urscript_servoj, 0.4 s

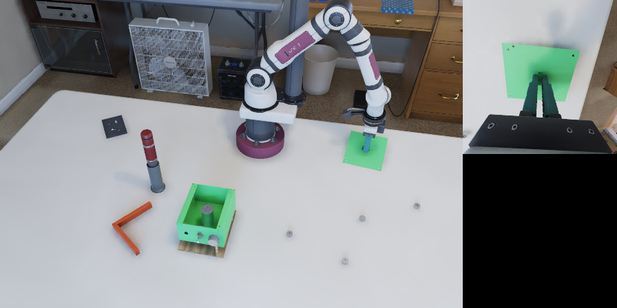R joints -87 38 116 15 30 -25, -19 363 788, -17 3 -98, -98 13 18, 8. Camera 1150 214 1787, -71 -20 -68, -24 97 -3
servoj([-1.5109, 0.6677, 2.0260, 0.2704, 0.5303, -0.4277])
rq_move(231)

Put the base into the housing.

servoj([-1.4691, 0.5571, 2.0787, 0.1882, 0.6060, -0.4324])
rq_move(255)
